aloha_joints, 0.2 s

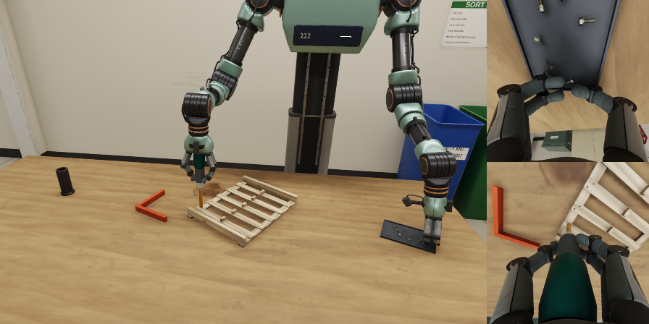R joints 6 24 89 22 -95 -93, 453 -386 133, 1 -3 -100, -4 100 -3, 21, tips 0 -20 145, 12 19 146, -12 17 146. L joints 14 7 60 -1 -65 -27, 509 329 6, 16 13 -98, -89 44 -9, 9, tips 0 14 129, 12 -13 131, -12 -12 130. Torso joints 864. Base. Camera 1306 -138 605, -90 -11 -43, -13 99 1
[0.243, 0.121, 1.045, -0.009, -1.126, -0.470, 0.07, 0.000, 0.014, 0.129, 0.012, -0.013, 0.131, -0.012, -0.012, 0.130, 0.109, 0.412, 1.558, 0.389, -1.653, -1.617, 0.17, 0.000, -0.020, 0.145, 0.012, 0.019, 0.146, -0.012, 0.017, 0.146, 0.864, 0.000, 0.000, 0.000]

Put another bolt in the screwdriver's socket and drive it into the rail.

[0.246, 0.120, 1.036, -0.010, -1.120, -0.470, 0.07, 0.000, 0.013, 0.129, 0.012, -0.012, 0.131, -0.012, -0.012, 0.131, 0.106, 0.409, 1.545, 0.389, -1.643, -1.618, 0.05, 0.000, 0.002, 0.136, 0.012, 0.002, 0.140, -0.012, 0.002, 0.140, 0.864, 0.000, 0.000, 0.000]
